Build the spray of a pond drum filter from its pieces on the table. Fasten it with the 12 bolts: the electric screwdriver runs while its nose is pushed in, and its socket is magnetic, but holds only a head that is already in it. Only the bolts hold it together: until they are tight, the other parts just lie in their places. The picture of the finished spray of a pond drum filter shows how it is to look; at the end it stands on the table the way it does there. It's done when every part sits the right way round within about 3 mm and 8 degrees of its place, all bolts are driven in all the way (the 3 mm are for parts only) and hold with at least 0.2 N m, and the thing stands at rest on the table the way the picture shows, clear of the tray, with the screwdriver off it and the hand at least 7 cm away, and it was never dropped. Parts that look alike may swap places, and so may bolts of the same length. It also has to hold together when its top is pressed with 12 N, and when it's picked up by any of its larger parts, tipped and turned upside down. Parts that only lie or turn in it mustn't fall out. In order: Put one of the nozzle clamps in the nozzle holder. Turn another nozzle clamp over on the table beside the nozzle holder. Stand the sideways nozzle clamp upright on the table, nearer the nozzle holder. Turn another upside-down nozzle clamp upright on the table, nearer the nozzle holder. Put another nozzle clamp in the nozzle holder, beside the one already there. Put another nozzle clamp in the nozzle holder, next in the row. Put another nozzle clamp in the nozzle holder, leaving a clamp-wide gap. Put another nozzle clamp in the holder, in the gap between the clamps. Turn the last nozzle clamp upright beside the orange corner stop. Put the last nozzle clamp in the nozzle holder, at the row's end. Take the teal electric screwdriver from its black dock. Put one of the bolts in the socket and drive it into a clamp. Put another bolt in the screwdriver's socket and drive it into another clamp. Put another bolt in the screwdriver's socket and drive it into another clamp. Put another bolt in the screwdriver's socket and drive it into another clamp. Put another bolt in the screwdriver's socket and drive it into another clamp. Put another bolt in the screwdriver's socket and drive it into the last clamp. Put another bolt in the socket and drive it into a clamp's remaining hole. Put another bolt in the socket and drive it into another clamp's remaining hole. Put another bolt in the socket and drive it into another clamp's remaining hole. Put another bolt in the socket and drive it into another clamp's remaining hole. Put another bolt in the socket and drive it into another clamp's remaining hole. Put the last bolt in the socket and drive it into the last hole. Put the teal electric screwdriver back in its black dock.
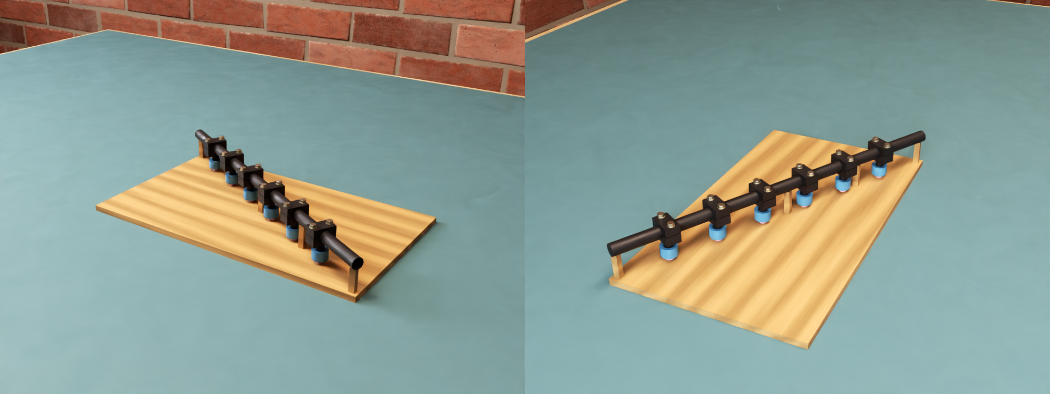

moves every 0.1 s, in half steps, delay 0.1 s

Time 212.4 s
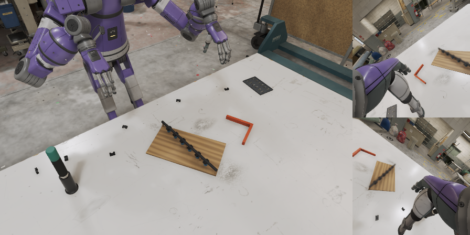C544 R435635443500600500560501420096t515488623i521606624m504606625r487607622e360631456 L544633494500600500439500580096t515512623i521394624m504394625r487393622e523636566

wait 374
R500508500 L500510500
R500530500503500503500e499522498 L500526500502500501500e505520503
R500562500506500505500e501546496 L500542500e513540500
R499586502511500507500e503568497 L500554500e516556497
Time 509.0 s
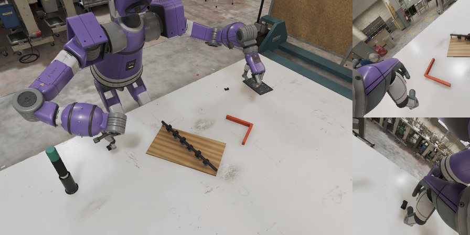C544 R431697422499600500441500581019t517523606i517571607m507544574r490540566e379633409 L587662481500600500454500589020t516477606i517429607m506456574r490459566e554646566

R497520497
R495526497
R498528499
R499524498
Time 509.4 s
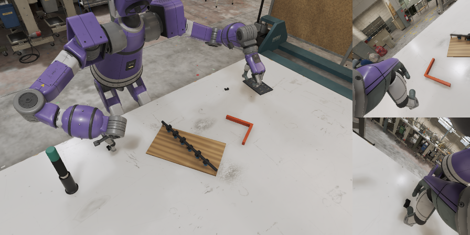C544 R430701421499600500441499581019t517523606i517571607m507544574r490540566e379634410 L587662481500600500454500589020t516477606i517429607m506456574r490459566e554646566

R499516498
R500510500
hold
hold
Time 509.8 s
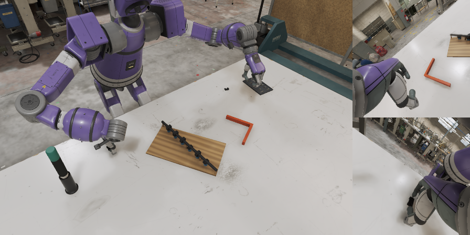C544 R430705421499600500441499581019t517523606i517571607m507544574r490540566e380636410 L587662481500600500454500589020t516477606i517429607m506456574r490459566e554646566

hold
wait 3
R500502500
hold
hold
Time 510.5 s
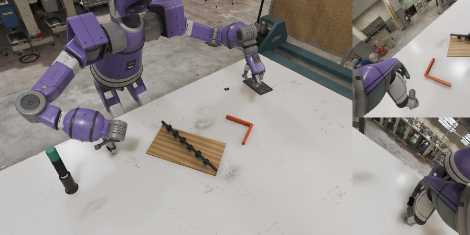C544 R430705421499600500441500581019t517523606i517571607m507544574r490540566e380636410 L587662481500600500454500589020t516477606i517429607m506456574r490459566e554646566

hold
R500502500
hold
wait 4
Re498516507
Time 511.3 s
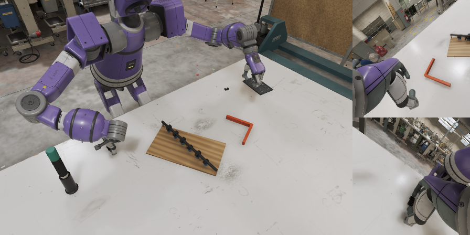C544 R430706421499600500441500581019t517523606i517571607m507544574r490540566e380636410 L587662481500600500454500589020t516477606i517429607m506456574r490459566e554646566

Rt500503500i500498500
R500502500t500502499r500500499
Rt500504499i500495499m500500497r500500497
Ri501496499
